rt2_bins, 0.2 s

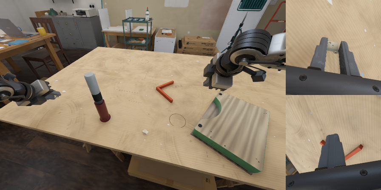R 508 -230 152, 53 -6 -85, -83 16 -53, 0. L 480 448 67, 68 1 -73, 44 -80 40, 21. Base. Head 4 42. Camera 123 6 417, 74 5 -67, 7 -100 0

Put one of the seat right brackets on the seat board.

0 128 128 128 128 128 128 255 130 126 126 79 141 157 255 128 128 128 128 128
